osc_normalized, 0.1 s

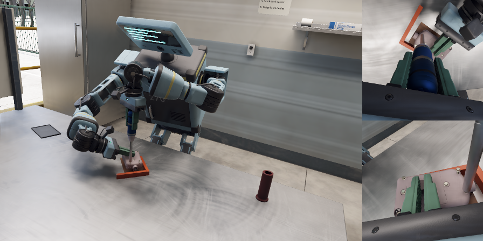R 498 11 52, -59 72 -37, 77 64 1, 7. L 553 36 210, 1 -1 -100, -49 -87 0, 33. Base. Camera 1410 498 603, -90 -28 -35, -33 94 10

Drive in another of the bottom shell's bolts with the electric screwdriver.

[0.000, 0.000, 0.000, 0.000, 0.000, 0.000, 1.00, 0.000, 0.000, 0.000, 0.000, 0.000, 0.000, 1.00, 0.000, 0.000, 0.000]
